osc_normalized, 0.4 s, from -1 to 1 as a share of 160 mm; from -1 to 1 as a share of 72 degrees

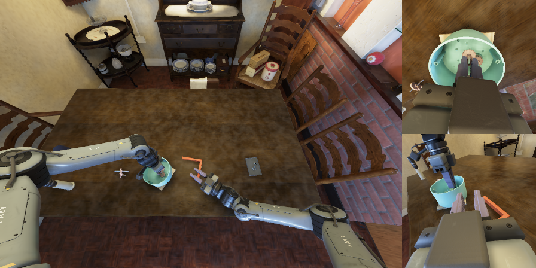R 378 35 135, 57 81 -9, 82 -58 0, 24. L 418 241 83, 1 -1 -100, -69 -72 0, 10. Base. Head 0 62. Camera 224 0 861, 47 0 -88, 0 -100 0

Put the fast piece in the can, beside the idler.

[0.000, 0.000, 0.000, 0.000, 0.000, 0.000, 0.48, 0.004, 0.005, 0.278, -0.001, -0.001, -0.003, -0.07, 0.000, 0.000, 0.000, 0.000, 0.000]
